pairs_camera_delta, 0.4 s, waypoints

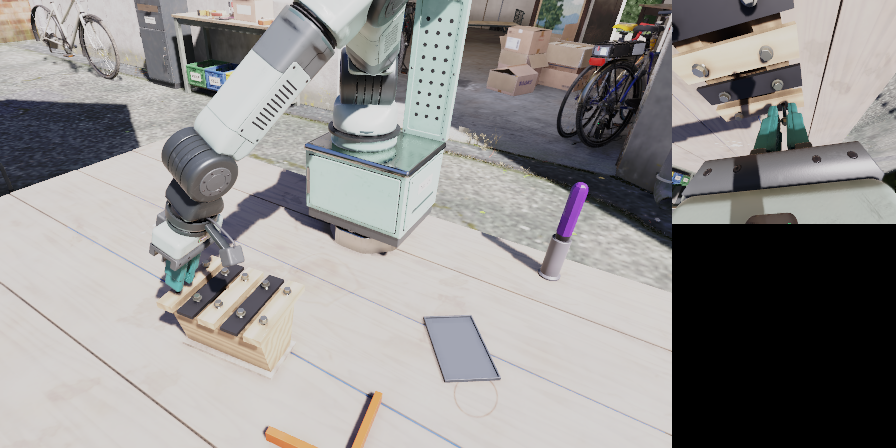R -247 84 678, -34 71 61, -44 46 -77, 14. Camera 596, 2 -85 -53

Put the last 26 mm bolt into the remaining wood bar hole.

position x=+1 y=+3 z=+2 rotation rx=-0.1 ry=+0.0 rz=-0.1 grip=-14
